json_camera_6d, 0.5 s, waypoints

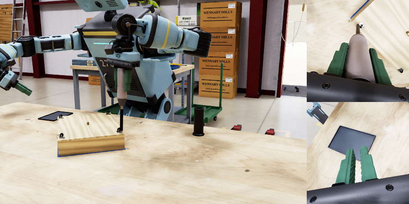R -575 -45 1420, 74 55 39, 23 34 -91, 11. L -106 -53 1059, -5 96 26, -78 -20 59, 33. Base. Camera 1168, -1 -97 -22
{"right": {"position": [-0.575, -0.045, 1.420], "rotation": [0.633, -0.764, -0.125, 0.228, 0.339, -0.913], "gripper": 0.011}, "left": {"position": [-0.106, -0.053, 1.059], "rotation": [-0.622, 0.177, -0.763, -0.781, -0.200, 0.591], "gripper": 0.033}, "base": [0.000, 0.000, 0.000]}

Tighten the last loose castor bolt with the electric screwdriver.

{"right": {"position": [-0.575, -0.046, 1.420], "rotation": [0.633, -0.764, -0.125, 0.229, 0.338, -0.913], "gripper": 0.011}, "left": {"position": [-0.106, -0.052, 1.059], "rotation": [-0.622, 0.176, -0.763, -0.781, -0.201, 0.591], "gripper": 0.001}, "base": [0.000, 0.000, 0.000]}
